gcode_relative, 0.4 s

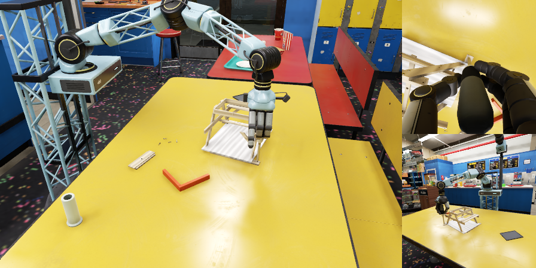R 894 -263 150, 0 -2 -100, 3 -100 2, 24, tips 0 -22 175, 30 18 177, 0 26 178, -30 95 176. Base. Camera 826 -1326 729, -12 86 -49, 99 14 -1

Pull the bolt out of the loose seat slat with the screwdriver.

G91 G1 X1.5 Y3.8 Z0.0 A-0.1 B0.3 C-23.7 S9.8
